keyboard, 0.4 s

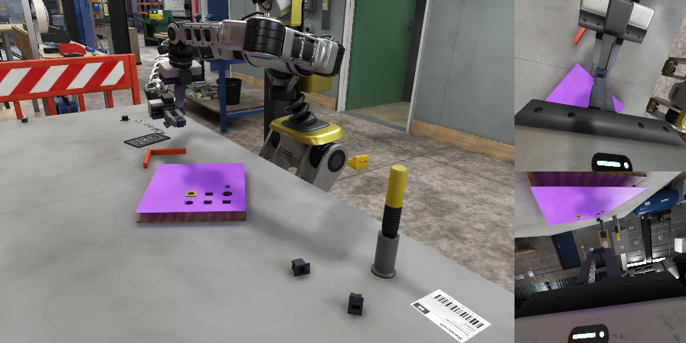R -242 331 1173, 53 26 -81, 84 0 55, 19. L -232 267 1156, -14 96 22, 83 -1 55, 0. Base. Camera 485, 0 39 92, 100 0 0

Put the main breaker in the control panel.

R> a18 f1 s16 k8 e9 l3 x9 L> a6 f1 s2 q14 l4 z44
